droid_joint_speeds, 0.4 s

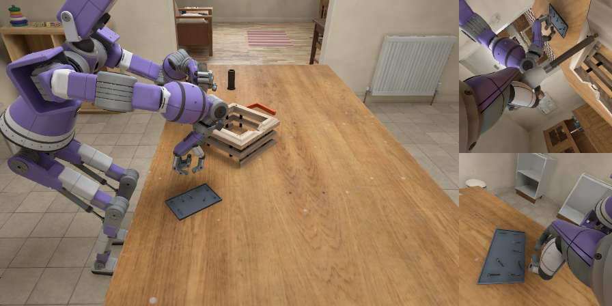R joints 137 40 -124 80 106 -104 -153, 499 -333 53, 11 -24 -96, -97 -22 -5, 3, tips 18 34 106, 19 60 108, 6 43 74, -10 41 66. L joints 87 25 -49 116 36 -40 -65, 595 -75 259, 96 -27 -6, 27 96 4, 0, tips 35 -65 102, 20 -37 69, 6 -36 69, -9 -32 64. Torso joints 300. Base. Camera 604 -1086 638, 2 83 -56, 100 -2 1

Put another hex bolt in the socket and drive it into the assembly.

[0.01, -0.04, -0.06, -0.32, 0.31, -0.02, 0.25, 0.97, 0.000, 0.000, 0.000, 0.000, 0.000, 0.000, 0.000, 0.000, 0.000, 0.000, 0.000, 0.000, 0.05, 0.00, 0.02, 0.01, 0.04, -0.04, 0.01, 1.00, 0.001, 0.002, 0.003, 0.000, 0.000, 0.000, 0.000, 0.000, 0.000, 0.000, 0.000, 0.000, -0.009, 0.000, 0.000, 0.000]
